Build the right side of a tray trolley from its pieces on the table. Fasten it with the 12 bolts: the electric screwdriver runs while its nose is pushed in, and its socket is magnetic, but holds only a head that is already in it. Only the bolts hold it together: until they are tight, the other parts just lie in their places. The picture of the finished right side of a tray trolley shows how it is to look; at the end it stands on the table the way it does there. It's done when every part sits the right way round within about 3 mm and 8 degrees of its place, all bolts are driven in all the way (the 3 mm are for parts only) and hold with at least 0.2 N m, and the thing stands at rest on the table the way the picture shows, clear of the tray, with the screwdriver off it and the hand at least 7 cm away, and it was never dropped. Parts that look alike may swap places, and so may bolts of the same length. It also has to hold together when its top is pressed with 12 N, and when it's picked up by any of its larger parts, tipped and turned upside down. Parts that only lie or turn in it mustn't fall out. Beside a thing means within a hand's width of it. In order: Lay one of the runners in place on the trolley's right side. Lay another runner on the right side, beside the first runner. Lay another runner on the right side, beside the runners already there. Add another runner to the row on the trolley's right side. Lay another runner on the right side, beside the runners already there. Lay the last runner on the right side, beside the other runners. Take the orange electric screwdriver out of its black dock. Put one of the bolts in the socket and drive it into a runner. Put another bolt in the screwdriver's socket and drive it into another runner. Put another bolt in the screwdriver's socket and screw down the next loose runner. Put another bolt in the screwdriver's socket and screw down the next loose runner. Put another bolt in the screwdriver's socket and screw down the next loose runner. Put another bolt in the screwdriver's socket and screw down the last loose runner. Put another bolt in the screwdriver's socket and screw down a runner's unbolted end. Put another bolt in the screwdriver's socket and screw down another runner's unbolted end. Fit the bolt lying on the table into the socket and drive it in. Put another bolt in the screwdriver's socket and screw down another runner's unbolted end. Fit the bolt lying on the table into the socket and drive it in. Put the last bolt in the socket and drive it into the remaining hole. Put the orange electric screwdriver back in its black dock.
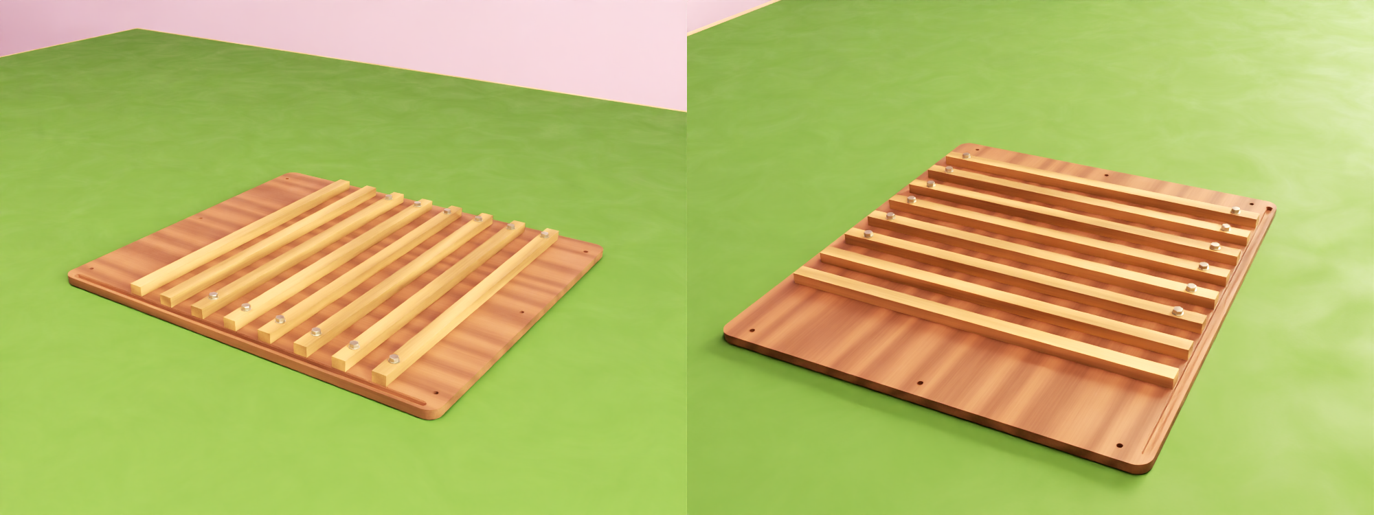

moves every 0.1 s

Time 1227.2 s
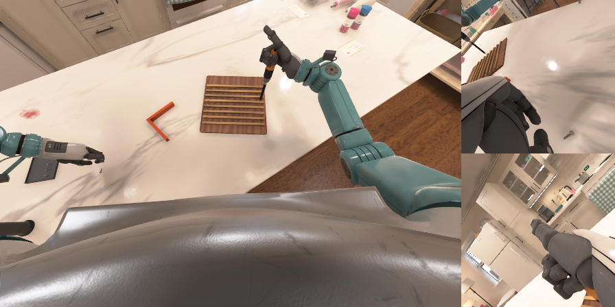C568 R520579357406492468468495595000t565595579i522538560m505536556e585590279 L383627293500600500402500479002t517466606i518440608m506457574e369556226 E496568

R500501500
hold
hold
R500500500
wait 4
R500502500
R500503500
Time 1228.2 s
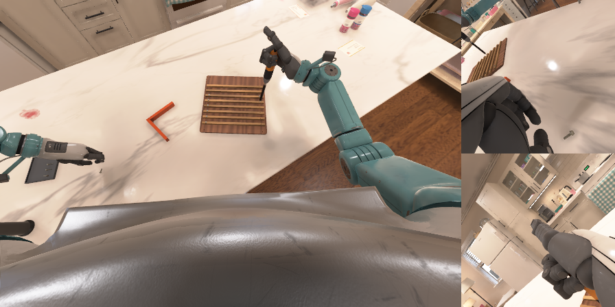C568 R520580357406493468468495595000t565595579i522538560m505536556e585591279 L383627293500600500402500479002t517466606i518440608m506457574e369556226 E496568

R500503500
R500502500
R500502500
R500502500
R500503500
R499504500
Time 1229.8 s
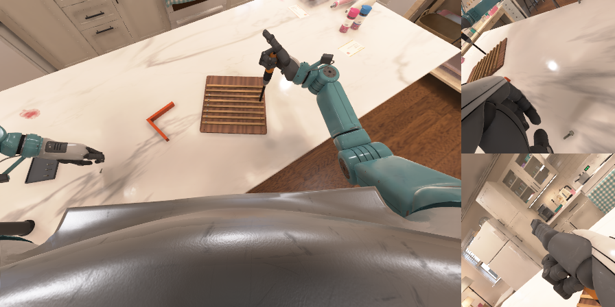C568 R518583357406494467467495594000t565595579i522538560m505536556e583592279 L382628292500600500403500478002t517466606i518440608m506457574e368557225 E496568

hold
R500504500
hold
hold
hold
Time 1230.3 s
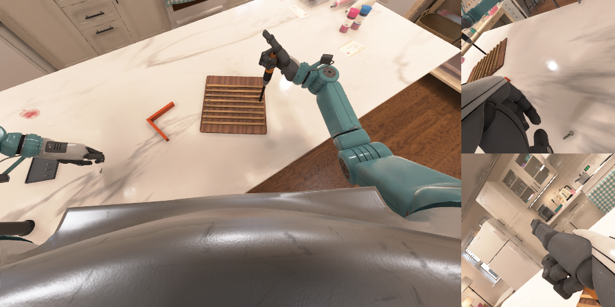C568 R518583357406494467467495594000t565595579i522538560m505536556e583592279 L382628292500600500403500478002t517466606i518440608m506457574e368557225 E496568

hold
hold
hold
R500504500
hold
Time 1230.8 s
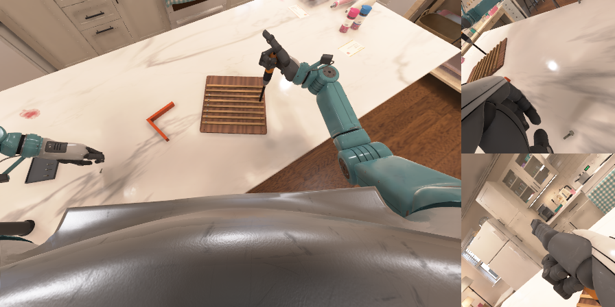C568 R518583357406494467467495594000t565595579i522538560m505536556e583592279 L382628292500600500403500478002t517466606i518440608m506457574e368557225 E496568

hold
hold
hold
R500504499
hold
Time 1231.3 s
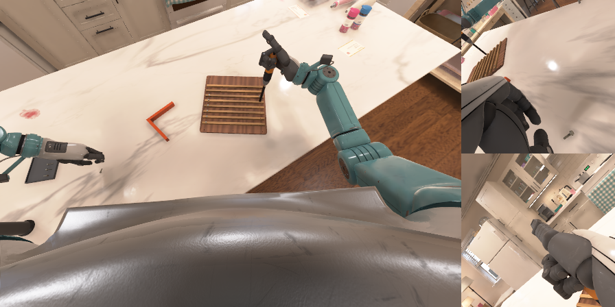C568 R518583357406494467467495594000t565595579i522538560m505536556e583592279 L382628292500600500403500478002t517466606i518440608m506457574e368557225 E496568

hold
hold
hold
R500504500
hold
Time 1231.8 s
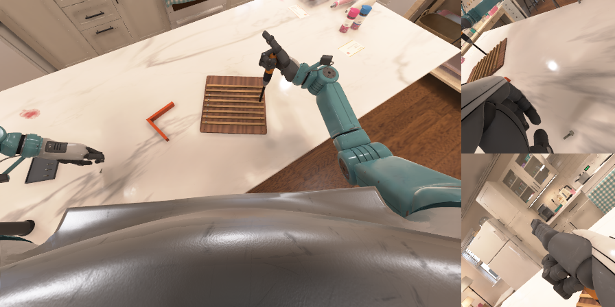C568 R518584357406494467467494594000t565595579i522538560m505536556e583592279 L382628292500600500403500478002t517466606i518440608m506457574e368557225 E496568

hold
hold
hold
R500504500
hold
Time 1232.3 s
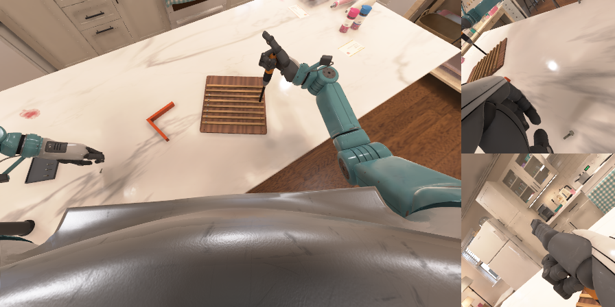C568 R518584357406494467467494594000t565595579i522538560m505536556e583592279 L382628292500600500403500478002t517466606i518440608m506457574e368557225 E496568

hold
hold
R500504500
hold
hold
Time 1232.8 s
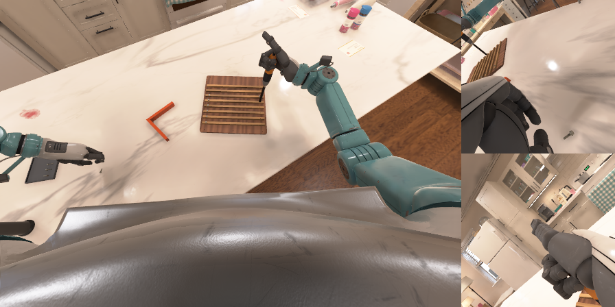C568 R518584357406494467467494594000t565595579i522538560m505536556e583592279 L382628292500600500403500478002t517466606i518440608m506457574e368557225 E496568

hold
hold
Re458515496
hold
hold
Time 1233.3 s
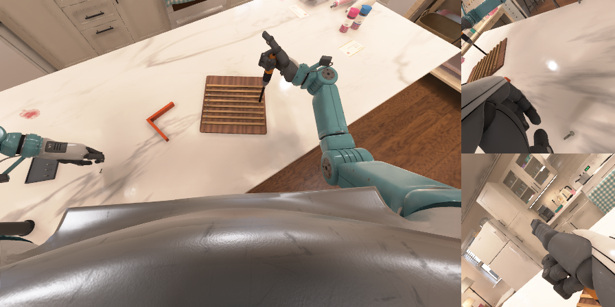C568 R517584357406493467468495594000t565595579i522538560m505536556e573596278 L382628292500600500403500478002t517466606i518440608m506457574e368557225 E496568

hold
R501504500i500502499
hold
L500500500
hold
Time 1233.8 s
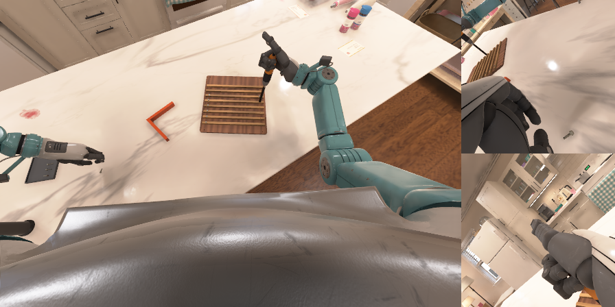C568 R518584357406494467467494594000t565595579i522538560m505536556e573596279 L382628292500600500403500478002t517466606i518440608m506457574e368557225 E496568

hold
R500505500
hold
R500504500
hold
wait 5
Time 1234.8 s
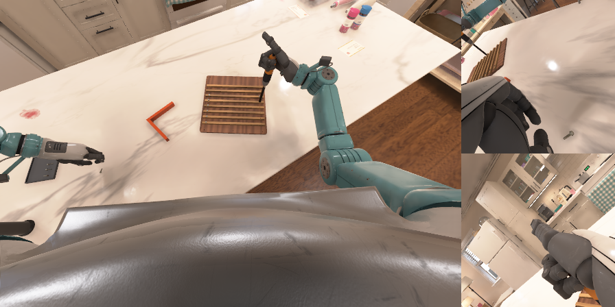C568 R518584357406494467467494594000t565595579i522538560m505536556e573596279 L382628292500600500403500478002t517466606i518440608m506457574e368557225 E496568

Re493502499
hold
R501503500
R501501499499500501500
R504500495502500503500e507502495
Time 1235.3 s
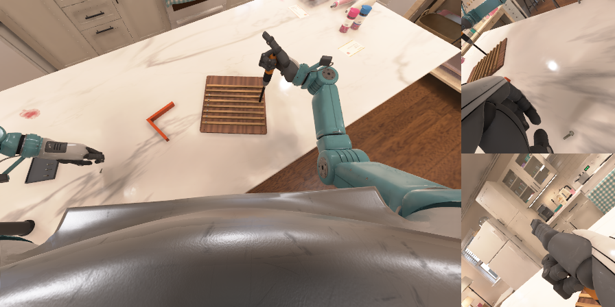C568 R518584357406494467467494594000t565595579i522538560m505536557e571596278 L382628292500600500403500478002t517466606i518440608m506457574e368557225 E496568

R508501488506500505500
R513502482509500508500e505508485
R515504478512500510500e505508483
R516505476513500510500
R516507476513500510500
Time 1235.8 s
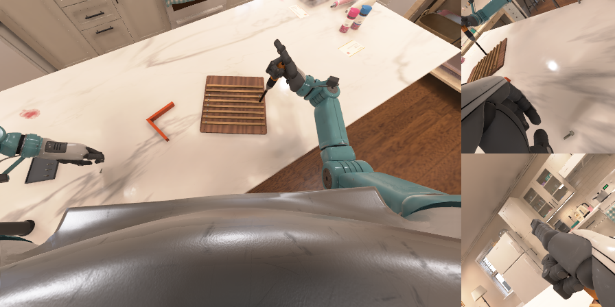C568 R526583349406489467470476592000t565595579i522538560m505536557e576598271 L383627293500600500402500479002t517466606i518440608m506457574e369556226 E496568

R513507480512499509500e498505490
R510506485509499506500
R506503491505499504500e504501496
R503498495
R502491497
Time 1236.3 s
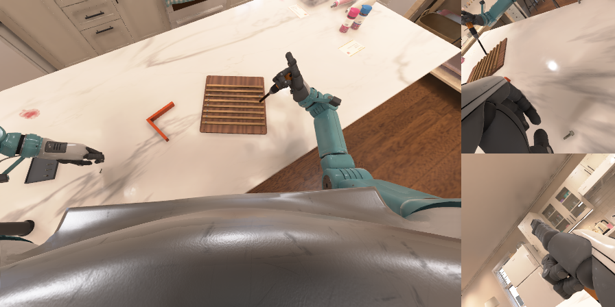C568 R531585340408483464474458587000t565595579i522538560m505536556e576600267 L383627293500600500402500479002t517466606i518440608m506457574e369556226 E496568

R502484497
R502481498
R501482499
R500486500
hold
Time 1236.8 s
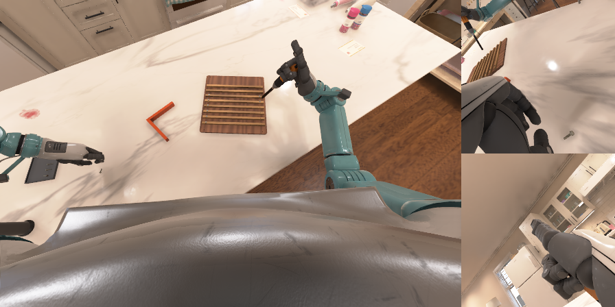C568 R532577339408483464473458587000t565595579i522538560m505536556e578600266 L383627293500600500402500479002t517466606i518440608m506457574e369556226 E496568

hold
hold
hold
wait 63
L500502498
L499506496501500498500
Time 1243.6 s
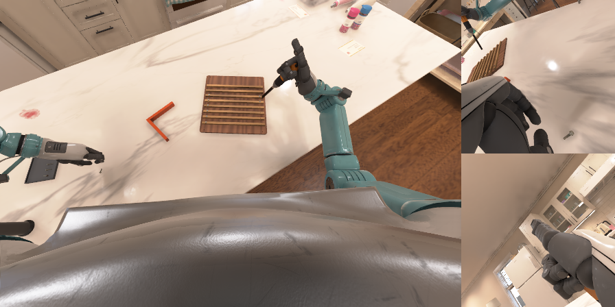C568 R532576339408483464474458587000t565595579i522538560m505536556e578600266 L383627293500600500402500479002t517466606i518440608m506457574e369556226 E496568

L498511493501501496500t501499500i500501499
L497516490501502495500t501497499i501503498m500499499
L497517491501502496500t501495498i501505498m500500497
L498515494i501505498m500500497
L499512497t500497499m500500497
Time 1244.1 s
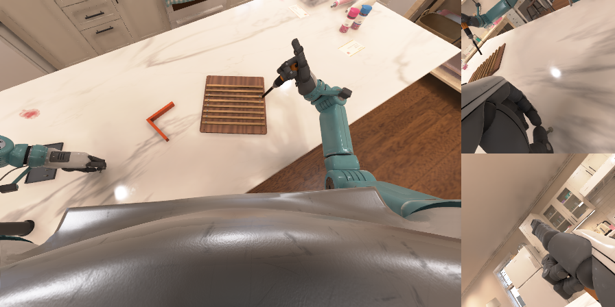C568 R532576339408483464474458587000t565595579i522538560m505536556e578600266 L383634289506600501402507481000t518462604i519444606m507457571e371562225 E496568

L500510499500500500500t499503502i499497502m500500502
L500507500
L500505500t500504502m500500502
L500503500m500500502
hold
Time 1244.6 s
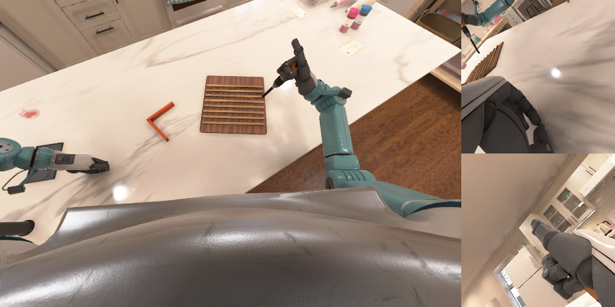C568 R530577339409483463473458587000t565595579i522538560m505536556e576601266 L381639287507600502402507480000t518463605i518442607m507457573e371565224 E496568

hold
Lt500502502i500499501
Lt500503502i500498501
hold
Lt500503502
Li499498501
Lt500503503
hold
Lt499504503
hold
hold
hold
Li500500501
hold
Lt500505503
Lt499505503
hold
L499503499
hold
hold
hold
hold
hold
Li499500500
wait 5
Lt500505503
hold
hold
hold
Lt500505502i500500499
hold
hold
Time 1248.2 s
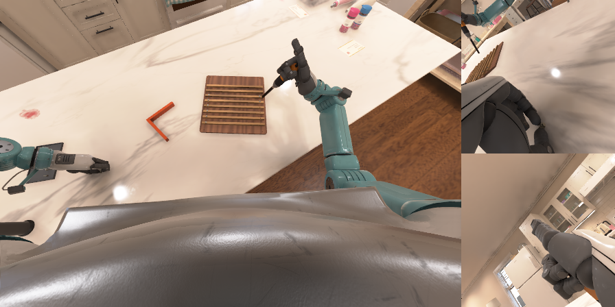C568 R530577339409483463473458587000t565595579i522538560m505536556e576601266 L381639287506600502402507480001t518465606i518441607m507457574e371565224 E496568

Lt500499501i501504500
Lt500498501i500504501
Lt500498501i500504501
Lt500498501i500504500
Lt500497501i501504500
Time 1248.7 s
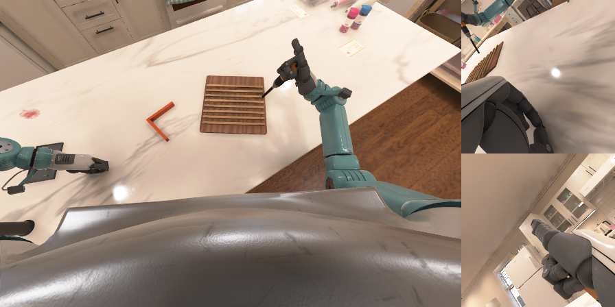C568 R530577339409483463473458587000t565595579i522538560m505536556e576601266 L381639287506600502402507480000t518463606i519445608m507457574e371565224 E496568

hold
Li500499500
Lt500500499i500501499
Lt500499498i500503498m500500498
Lm500500497
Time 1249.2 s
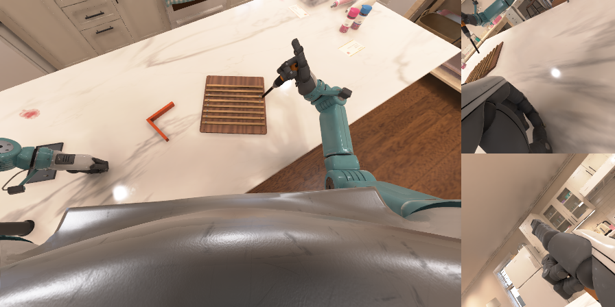C568 R532576339408483464474458587000t565595579i522538560m505536556e578600266 L383638289507600501402507481000t517462605i519448607m507457573e372564225 E496568

L500501500m500500497
L500499499t501498500m500500497
L500497499i500502500m500500497
L500492500m500500497
L500488501t501497499i501503498m500500497
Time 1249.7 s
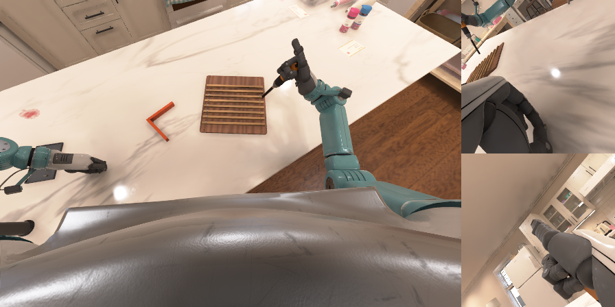C568 R532576339408483464474458587000t565595579i522538560m505536556e578600266 L383635289506600501402507481000t518461605i519449607m507457569e372563225 E496568

L500484500t500496499i501504498m500500497
L500484500t500495498i501505497m500500497
L500487500m500500497
L500491500
Lm500499498
